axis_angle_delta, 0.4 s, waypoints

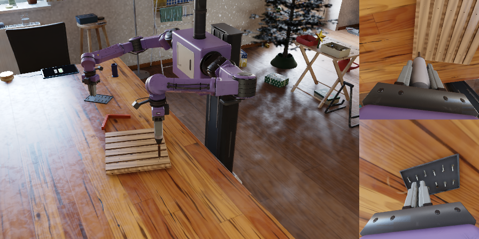R 547 -401 34, 0 0 -100, -68 74 0, 8. L 437 369 192, 1 0 -100, -32 -95 0, 37. Base. Camera 883 1519 987, -37 -77 -52, -90 43 0

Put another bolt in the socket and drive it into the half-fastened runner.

right position: 0.0 -0.1 -0.5; rotation: 0.58 -0.53 -0.62 0.2; gripper: 0.9
left position: 0.0 0.0 0.1; gripper: 2.7
base: 0.0 0.0 0.0
